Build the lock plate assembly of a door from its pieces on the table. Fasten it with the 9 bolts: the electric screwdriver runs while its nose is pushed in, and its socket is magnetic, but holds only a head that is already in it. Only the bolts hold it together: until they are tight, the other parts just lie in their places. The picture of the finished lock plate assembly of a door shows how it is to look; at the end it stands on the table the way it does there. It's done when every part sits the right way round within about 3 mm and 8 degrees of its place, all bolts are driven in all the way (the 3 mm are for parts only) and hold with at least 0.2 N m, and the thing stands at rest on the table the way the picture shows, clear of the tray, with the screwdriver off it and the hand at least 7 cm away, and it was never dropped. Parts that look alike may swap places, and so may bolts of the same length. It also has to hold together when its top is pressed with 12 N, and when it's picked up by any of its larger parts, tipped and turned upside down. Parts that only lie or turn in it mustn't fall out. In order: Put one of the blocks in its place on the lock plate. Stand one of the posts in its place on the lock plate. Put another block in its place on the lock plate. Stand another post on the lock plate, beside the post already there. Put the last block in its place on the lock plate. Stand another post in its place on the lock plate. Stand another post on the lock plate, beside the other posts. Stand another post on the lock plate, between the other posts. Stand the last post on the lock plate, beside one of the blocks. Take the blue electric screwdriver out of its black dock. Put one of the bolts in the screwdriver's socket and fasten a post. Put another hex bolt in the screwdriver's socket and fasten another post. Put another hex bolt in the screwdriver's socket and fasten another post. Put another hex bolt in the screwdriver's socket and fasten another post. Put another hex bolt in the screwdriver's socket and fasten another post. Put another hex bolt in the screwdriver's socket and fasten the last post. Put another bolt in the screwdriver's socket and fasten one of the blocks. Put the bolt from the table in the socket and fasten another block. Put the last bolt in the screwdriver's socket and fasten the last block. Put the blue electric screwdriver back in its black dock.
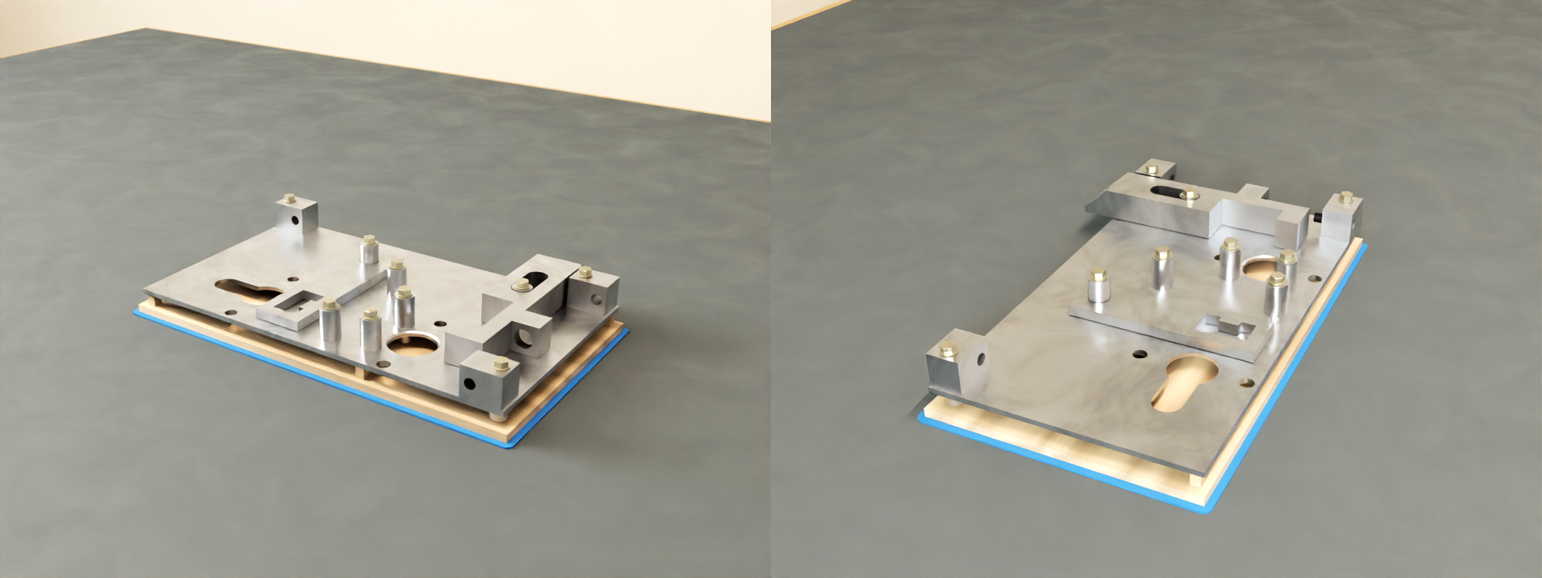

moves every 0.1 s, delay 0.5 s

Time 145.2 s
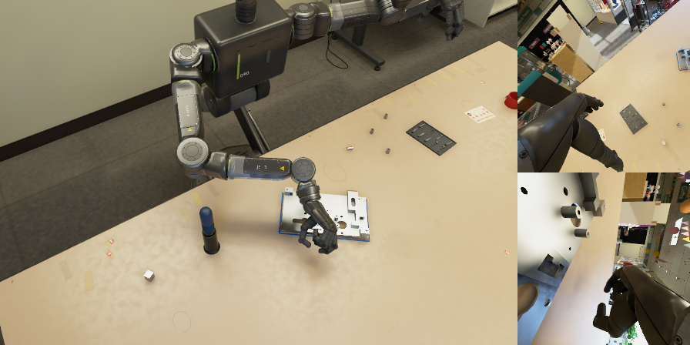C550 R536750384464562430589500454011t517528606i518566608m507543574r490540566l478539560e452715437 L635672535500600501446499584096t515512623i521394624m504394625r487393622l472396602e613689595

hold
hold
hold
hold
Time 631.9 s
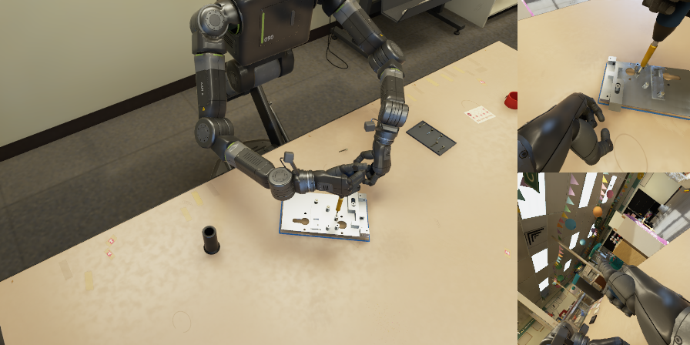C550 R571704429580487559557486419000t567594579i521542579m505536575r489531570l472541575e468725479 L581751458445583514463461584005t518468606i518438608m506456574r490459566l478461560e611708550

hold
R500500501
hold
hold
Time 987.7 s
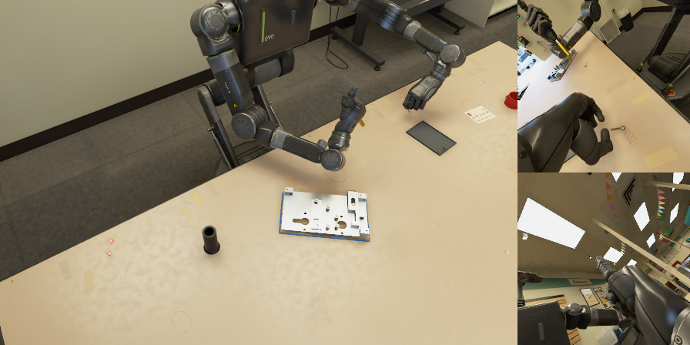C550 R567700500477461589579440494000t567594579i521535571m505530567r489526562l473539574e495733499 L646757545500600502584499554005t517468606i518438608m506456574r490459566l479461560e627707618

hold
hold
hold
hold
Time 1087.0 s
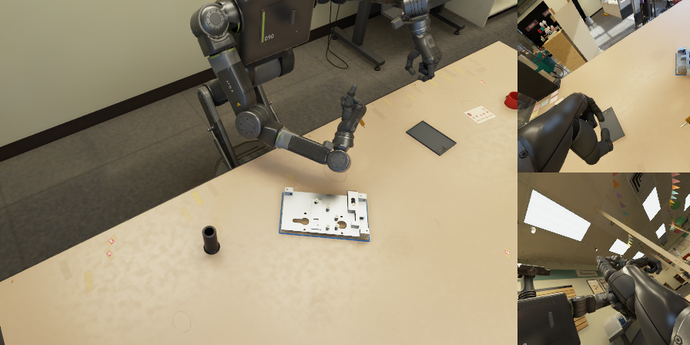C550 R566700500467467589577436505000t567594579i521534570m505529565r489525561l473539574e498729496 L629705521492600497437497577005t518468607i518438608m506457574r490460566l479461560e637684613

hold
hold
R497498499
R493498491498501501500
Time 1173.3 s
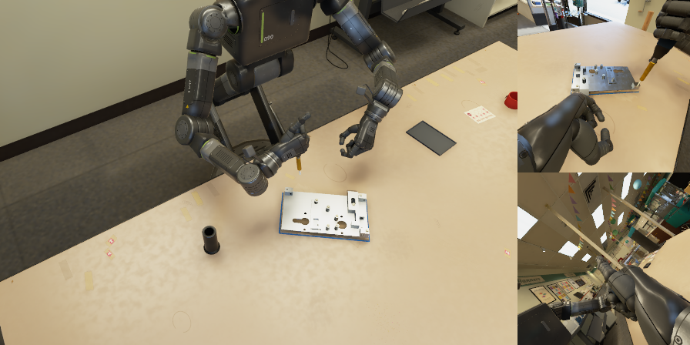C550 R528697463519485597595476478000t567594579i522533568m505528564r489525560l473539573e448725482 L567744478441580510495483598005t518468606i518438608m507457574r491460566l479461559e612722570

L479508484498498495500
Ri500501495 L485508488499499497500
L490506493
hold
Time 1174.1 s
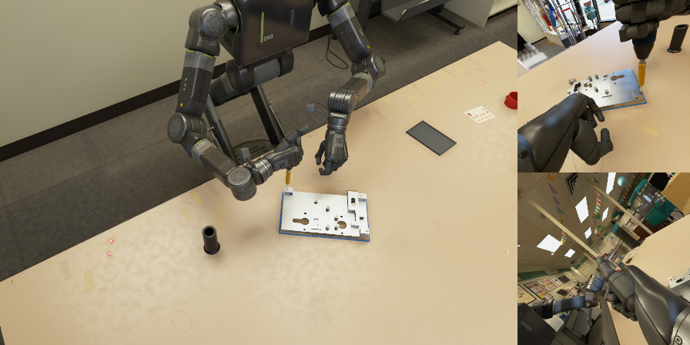C550 R528704460525491597595485474000t567594579i522533568m505528564r489525560l473539573e447724481 L550751462468595498483496598005t518468606i518438608m507457574r491460566l479461559e599723555

hold
hold
hold
hold
hold
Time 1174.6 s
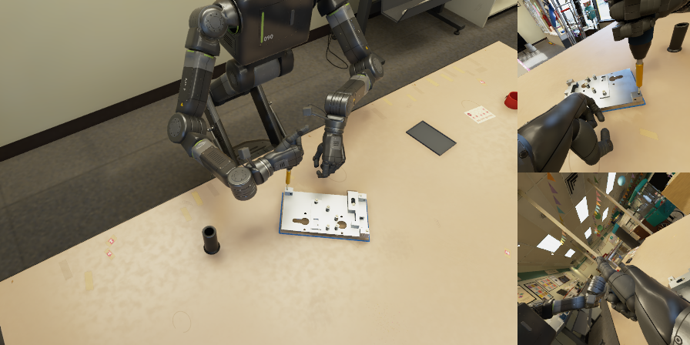C550 R528704460525491597595485474000t567594579i522533568m505528564r489525560l473539573e447724481 L549752462468595498483496598005t518468606i518438608m507457574r491460566l479461559e598724554

hold
hold
hold
hold
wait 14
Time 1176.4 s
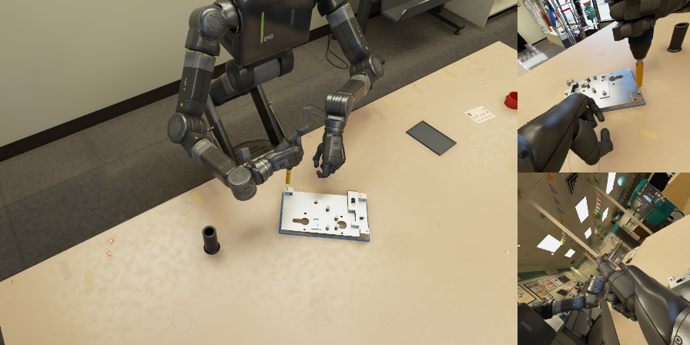C550 R528704460525491597595485474000t567594579i522533568m505528564r489525560l473539573e447724481 L549752462468595498483496598005t518468606i518438608m507457574r491460566l479461559e598724554

R500499502
R500500502
R500500501
R500500501
R500501501
R500501501
R500501501
hold
R500499502499500501500
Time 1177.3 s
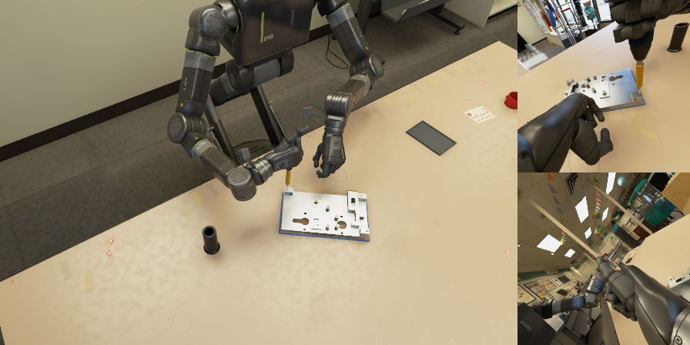C550 R528705460525491597595485474000t567594579i522533568m505528564r489525560l473539573e447724482 L549752462468595498483496598005t518468606i518438608m507457574r491460566l479461559e598724554

hold
hold
hold
hold
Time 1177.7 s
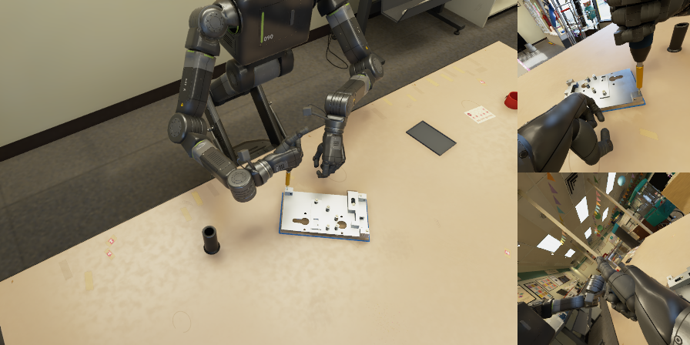C550 R528706460525491597595485474000t567594579i522533568m505528564r489525560l473539573e447725482 L549752462468595498483496598005t518468606i518438608m507457574r491460566l479461559e598724554

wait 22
R501499501
R501500501
R501502501
R500502501
R500503501
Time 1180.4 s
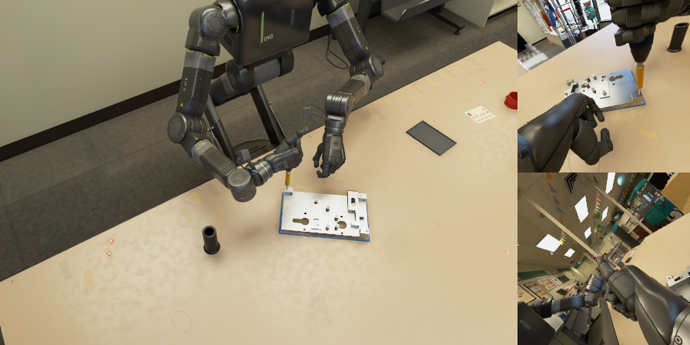C550 R528706460525491597595485474000t567594579i522533568m505528564r489525560l473539573e447725482 L549752462468595498483496598005t518468606i518438608m507457574r491460566l479461559e598724554

R500503502
R501503502
R501503502
R501502502
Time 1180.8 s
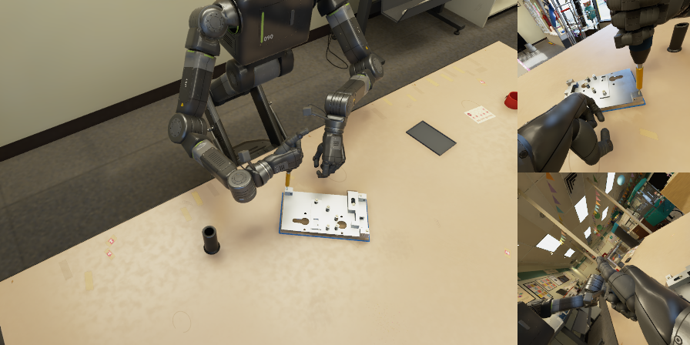C550 R528707460525491597595485474000t567594579i522533568m505528564r489525560l473539573e447725482 L549752462468595498483496598005t518468606i518438608m507457574r491460566l479461559e598724554

R500501502
R500501502
R500501501
R500501501
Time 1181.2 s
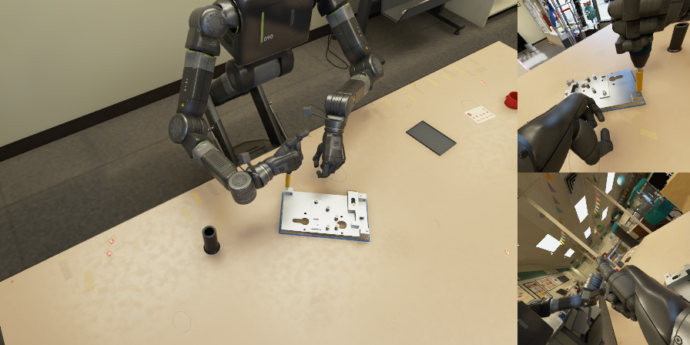C550 R528709460525491597595485474000t567594579i522533568m505528564r489525560l473539573e447725482 L549752462468595498483496598005t518468606i518438608m507457574r491460566l479461559e598724554

hold
hold
R500499501
hold
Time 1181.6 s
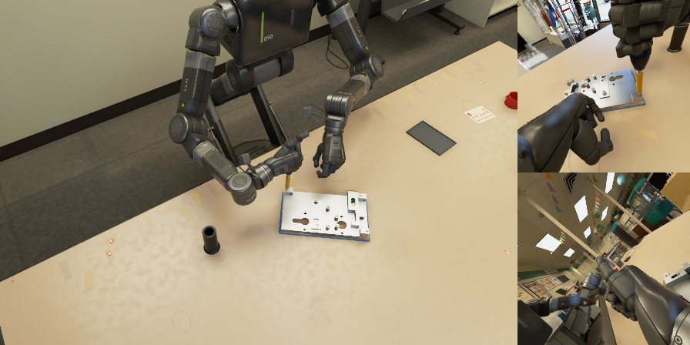C550 R528710460525491597596485474000t567594579i522533568m505528564r489525560l473539573e448726482 L549752462468595498483496598005t518468606i518438608m507457574r491460566l479461559e598724554

hold
hold
hold
hold
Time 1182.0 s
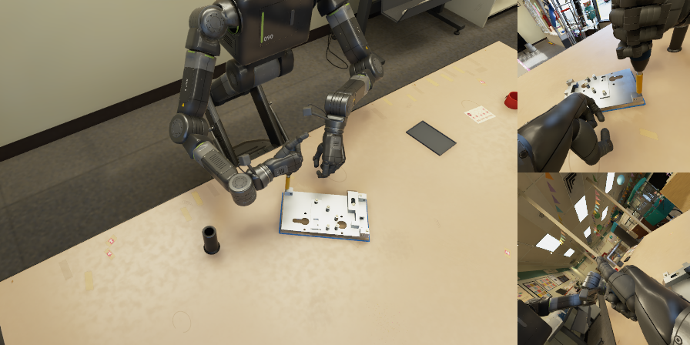C550 R528711460525491597595485474000t567594579i522533568m505528564r489525560l473539573e448726482 L549752462468595498483496598005t518468606i518438608m507457574r491460566l479461559e598724554

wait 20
R500500501
R500501501
R501502502
R501503501
R500503501
hold
R500503501
hold
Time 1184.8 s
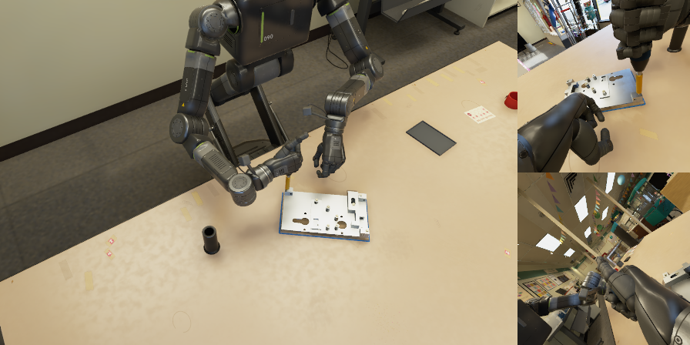C550 R528711460525492597595485474000t567594579i522533568m505528564r489525560l473539573e448726482 L549751462468595498483496598005t518468606i518438608m507457574r491460566l479461559e598724554

hold
hold
R501503500
hold
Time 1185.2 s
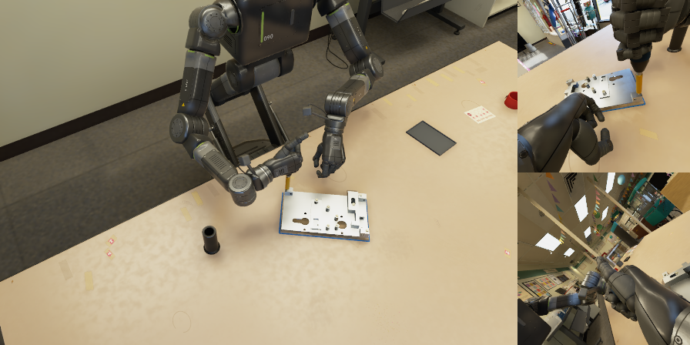C550 R528712460525492597595485474000t567594579i522533568m505528564r489525560l473539574e448726482 L549752462468595498483496598005t518468606i518438608m507457574r491460566l479461559e598724554

R500503501
R500503501
hold
hold
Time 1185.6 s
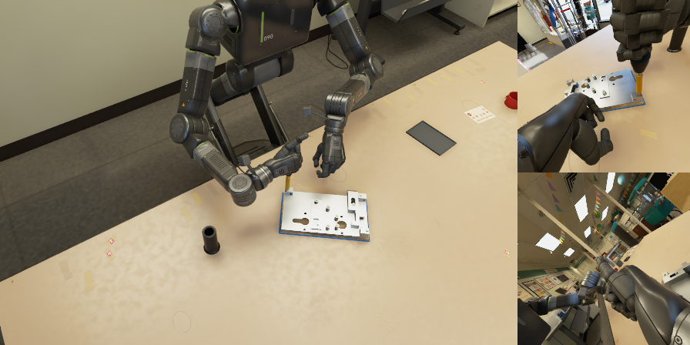C550 R528712460525492597595485474000t567594579i522533568m505528564r489525560l473539574e448726483 L549751462468595498483496598005t518468606i518438608m507457574r491460566l479461559e598724554

R500503500
hold
hold
R501503500
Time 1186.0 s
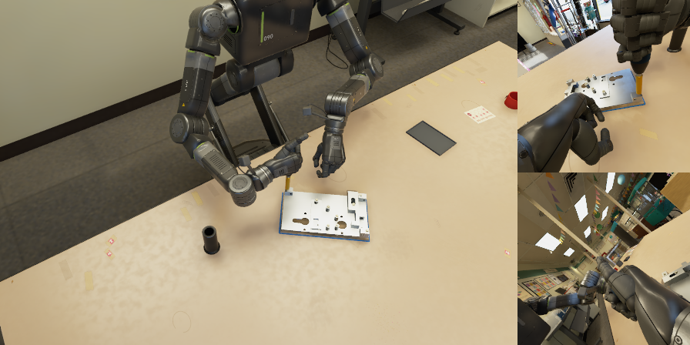C550 R528712460525492597595485474000t567594579i522533568m505528564r489525560l473539574e448726483 L549751462468595498483496598005t518468606i518438608m507457574r491460566l479461559e598724554

hold
R500503501
R500503501
hold
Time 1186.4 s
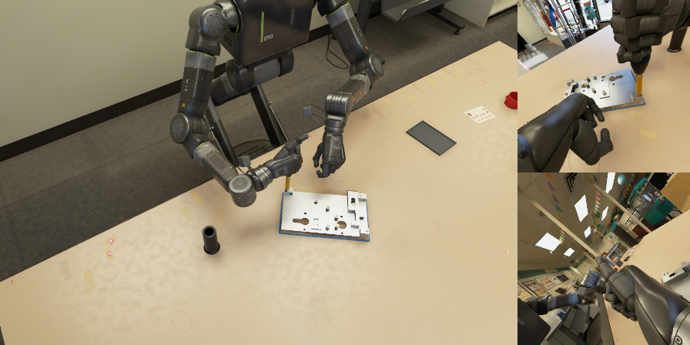C550 R528712460525492597595485475000t567594579i522533568m505528564r489525560l473539574e448726483 L549751462468595498483496598005t518468606i518438608m507457574r491460566l479461559e598724554

R500503500
R500503500
hold
R501503500
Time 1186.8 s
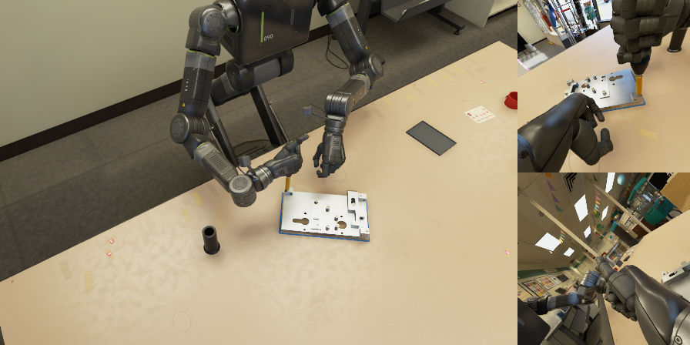C550 R528713460525492597595485474000t567594579i522533568m505528564r489525560l473539574e448726483 L549751462468595498483496598005t518468606i518438608m507457574r491460566l479461559e598724554

hold
R500503500
R500503501
hold
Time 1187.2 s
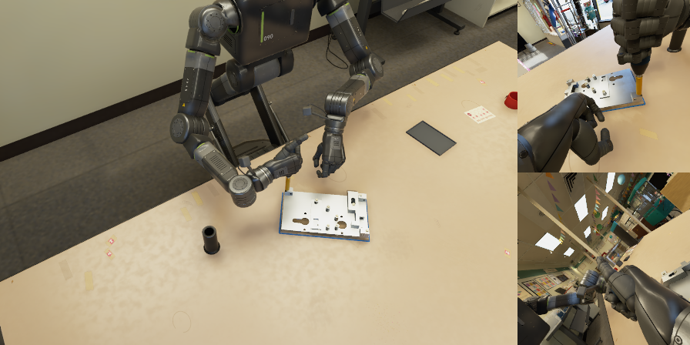C550 R528713460525492597595485475000t567594579i522533568m505528564r489525560l473539574e448726483 L549751462468595498483496598005t518468606i518438608m507457574r491460566l479461559e598724554

R500503500
R500503500
hold
Ri500501495
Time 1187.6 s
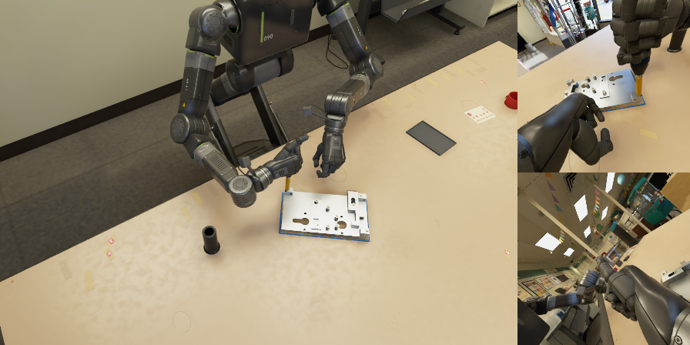C550 R528713460525492597595485474000t567594579i522533568m505528564r489525560l473539574e448726483 L549751462468595498483496598005t518468606i518438608m507457574r491460566l479461559e598724554

hold
hold
hold
Re533523519
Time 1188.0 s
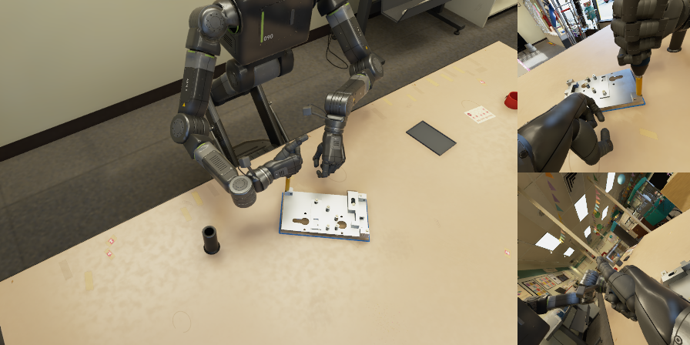C550 R528713460524493597596485475000t567594579i522533568m505528563r489525560l473539574e449726483 L549751462468595498483496598005t518468606i518438608m507457574r491460566l479461559e598724554

R500502500
R502500500
R501495500
R500494500
R500492500
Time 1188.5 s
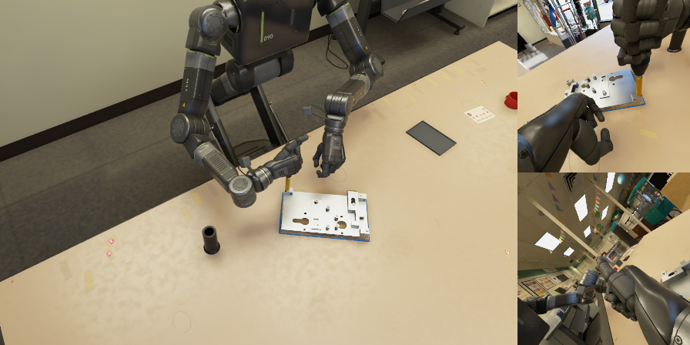C550 R528713460524493597596485475000t567594579i522533568m505528563r489525560l473539574e453729485 L549751462468595498483496598005t518468606i518438608m507457574r491460566l479461559e598724554

R500489501
R500489502
hold
hold
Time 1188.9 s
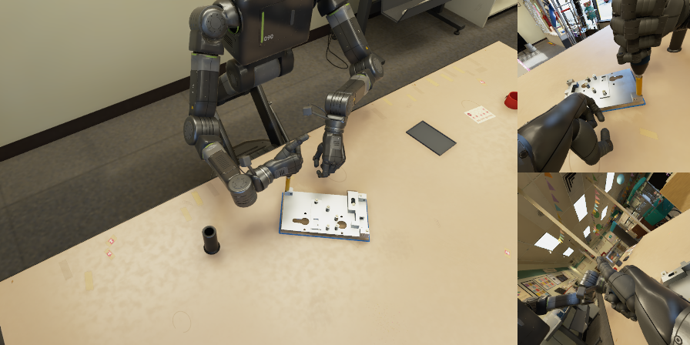C550 R528712460525492597596486474000t567594579i522533568m505528563r489525560l473539574e456732487 L549751462468595498483496598005t518468606i518438608m507457574r491460566l479461559e598724554

hold
hold
hold
hold
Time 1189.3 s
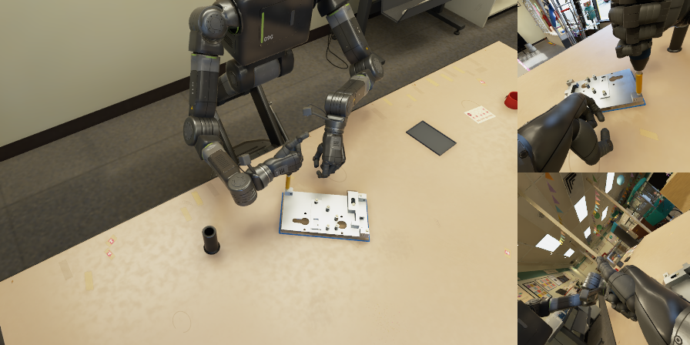C550 R528710460525491597595485474000t567594579i522533568m505528563r489525560l473539574e456731487 L549751462468595498483496598005t518468606i518438608m507457574r491460566l479461559e598724554

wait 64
R498496499 L502496503
R493492495499501500500 L505489506500499500500
R487488490499503500500 L509481508
R482484485499505500500 L512474510500498499500
R477480480499506500500 L516468513500498498500
R473478475500508500500 L521464516500497498500
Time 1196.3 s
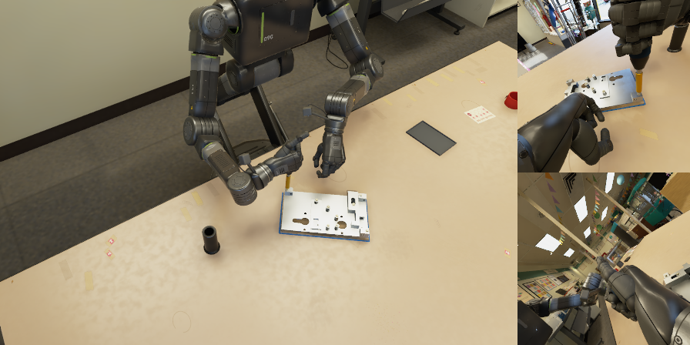C550 R528709460525491597596485474000t567594579i522533568m505528563r489525560l473539574e456731487 L549751462468595498483496598005t518468606i518438608m507457574r491460566l479461559e598724554

R469479472500509500500 L525463518500496498500
R466479469499511500500 L528460521501496498500
R464480467499513500500 L529461523501495497500
R465483465499515500500 L530464525501494496500
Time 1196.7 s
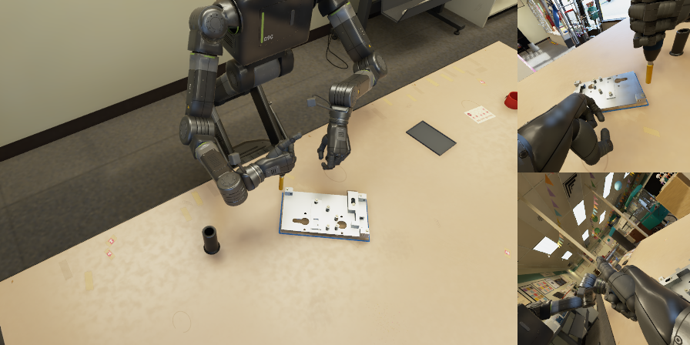C550 R521704453531492595594485468000t567594579i522533568m505528563r489525560l473539574e452728484 L554741466470595497480497598005t518468606i518438608m507457574r491460566l479461559e603721556

R466486465500517500500 L532469527501493496500e522482511
R468489466500518500500 L534471527501492496500
R470492468499519500500 L536474528502491495500
R472494470499519500500 L538477529502491494500
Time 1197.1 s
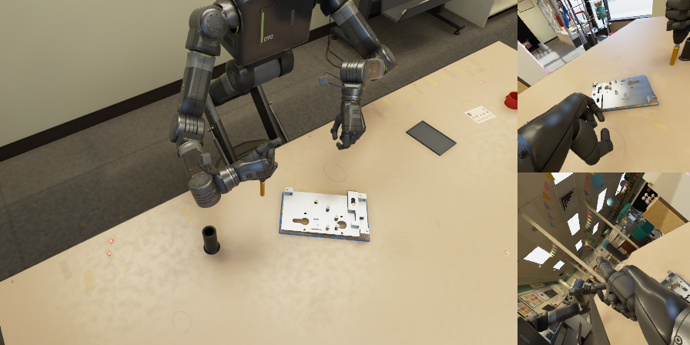C550 R507696439546492589587485454000t567594579i522533568m505528563r489525560l473539574e445723481 L565726474473596495474497596005t518468606i518438608m507457574r491460566l479461559e611715558

R474496472500518500500e484494503 L539481529503490494500
R477499473500519500500 L540483530503489494500
R481502477499518501500 L540487530503489495500e522477528
R486505482499516501500 L541490531503489495500
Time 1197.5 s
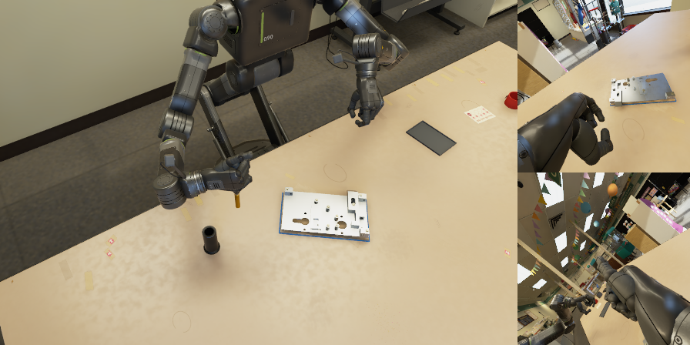C550 R494692423567491574572485433000t567594579i522533568m505528563r489525560l473539574e437719480 L580714485480598494462498593005t518468606i518438608m507457574r491460566l479461559e620709564

R491508488499512500500 L542492532503490495500e518480535
R497512495500507500500 L540496531503491495500
R500511499 L541497530503492496500
L542498531503493497500
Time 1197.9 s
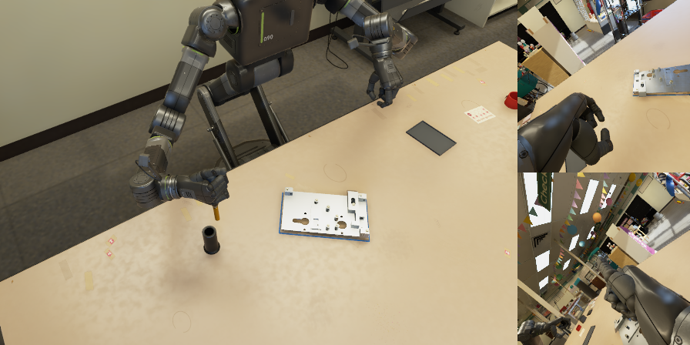C550 R484692410584491554552485416000t567594579i522533568m505528563r489525560l473539574e432717481 L596707496489599495448499586005t518468606i518438608m507457574r491460566l479461559e629702574

R500500502 L541498531502495497500
L538498530501497498500
L535499527500498499500
L531499523
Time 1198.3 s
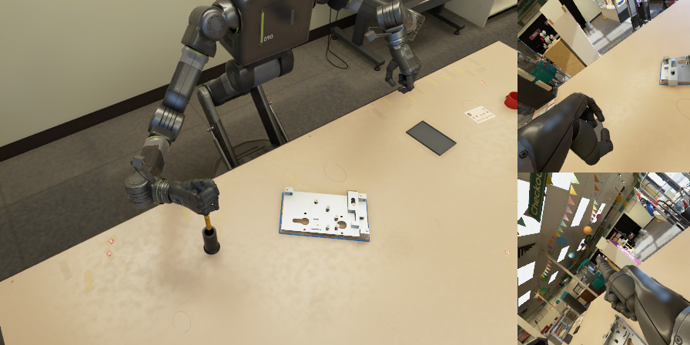C550 R482697406590491543542485410000t567594579i522533568m505528563r489525560l473539574e432720484 L614705509496600498437499578005t518468606i518438608m507457574r491460566l479461559e635695590

R501498501500500501500 L523499517
L511499509
hold
hold
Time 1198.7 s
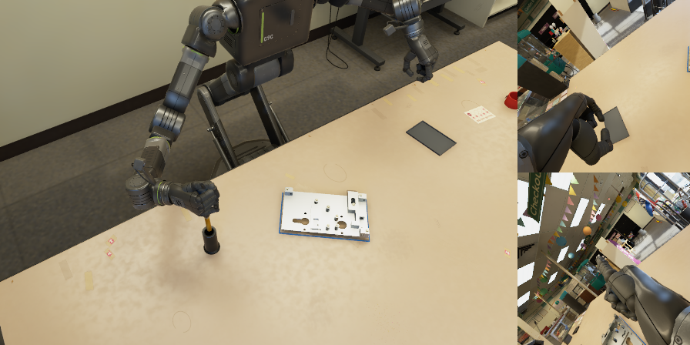C550 R482697407590491543542485410000t567594579i522533568m505528563r489525560l473539574e432720484 L630705521499600500433500574005t518468606i518438608m507457574r491460566l479461559e636690608

hold
hold
hold
hold
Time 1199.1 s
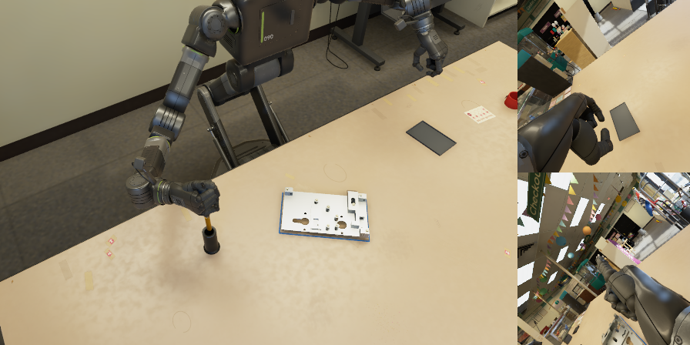C550 R482697407590491543542485410000t567594579i522533568m505528563r489525560l473539574e431720484 L636705526499600499433500574005t518468606i518438608m507457574r491460566l479461559e636687616

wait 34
R500499501
R500501501
R500504501
R500505501499500501500
R500506501
R500509502
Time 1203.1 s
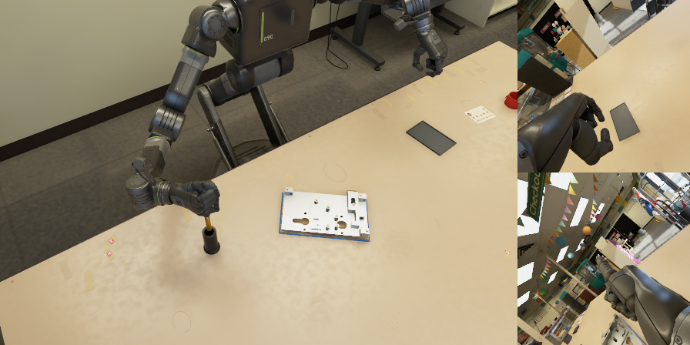C550 R482697407590491543542485410000t567594579i522533568m505528563r489525560l473539574e431720484 L636705525499600500433500574005t518468606i518438608m507457574r491460566l479461559e636687616

R501514502
R501519501
R501522500
R500522500
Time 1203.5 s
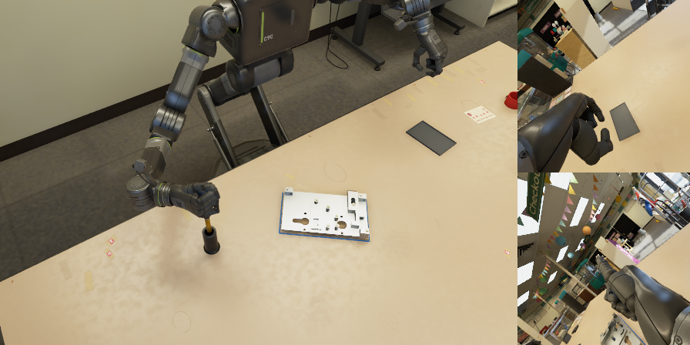C550 R482699407590492543542485410000t567594579i522533568m505528563r489525560l473539574e432720484 L636705525499600500433500574005t518468606i518438608m507457574r491460566l479461559e636687616

R500521501
R500518501
R500513501
R500508501
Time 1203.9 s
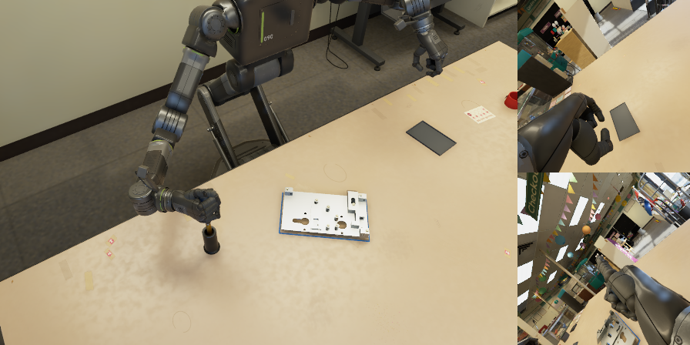C550 R482708407590491543542485410000t567594579i522533568m505528563r489525560l473539574e434722485 L636705525499600500433500574005t518468606i518438608m507457574r491460566l479461559e636687616

R500504501
R500502501
R500501501
R500501501
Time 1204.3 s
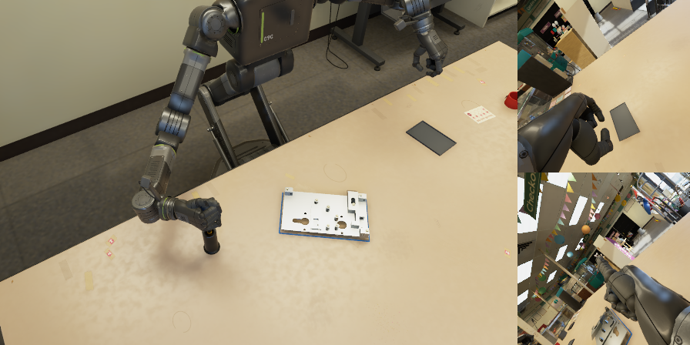C550 R482716407590491543542485410000t567594579i522533568m505528563r489525560l473539574e436723484 L636705525499600500433500574005t518468606i518438608m507457574r491460566l479461559e636687616

R500501501
hold
hold
hold
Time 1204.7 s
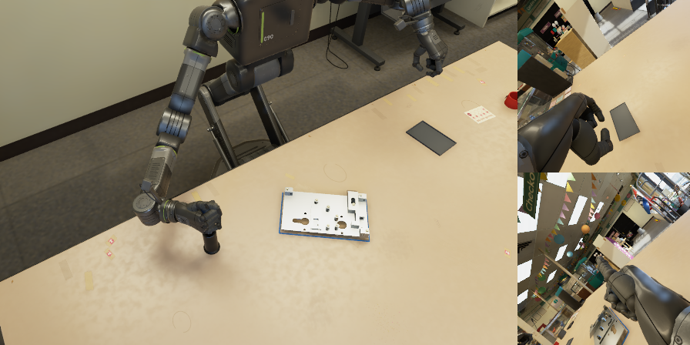C550 R482718407590492543542485410000t567594579i522533568m505528563r489525560l473539574e436723484 L636705525499600500433500574005t518468606i518438608m507457574r491460566l479461559e636687616

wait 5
R500499501
R500500501
R500501501
R500502500500500500500t499501500m500503494r500502495l500499497
Ri500503503m500504504r500504505l500502501
Rt498501500i500517523m500516528r500516527l499510509
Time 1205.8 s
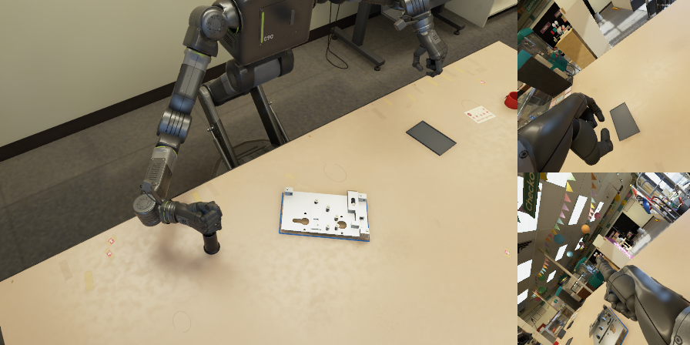C550 R482719407590492543542485410000t567594579i522533568m505528563r489525560l473539574e436723484 L636705525499600500433500574005t518468606i518438608m507457574r491460566l479461559e636687616

Ri501537532m500542544r499540542l496524515
Rt497502500i502543529m500553539r498547534l497523513
Ri502531514m500537520r498535519
Ri500515505r499515506l499508503
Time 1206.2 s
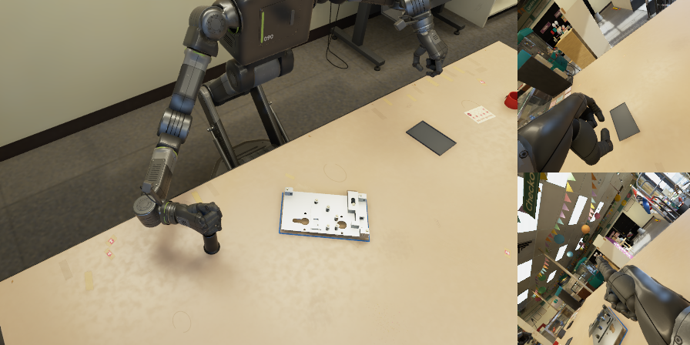C550 R482720407590491543542485410000t568594579i522533568m505528563r489525560l473539574e437723484 L636705525499600500433500574005t518468606i518438608m507457574r491460566l479461559e636687616

Ri500505501m500506501r500508503l499505501
Rm500504500
R497499500r500503500
R492500497
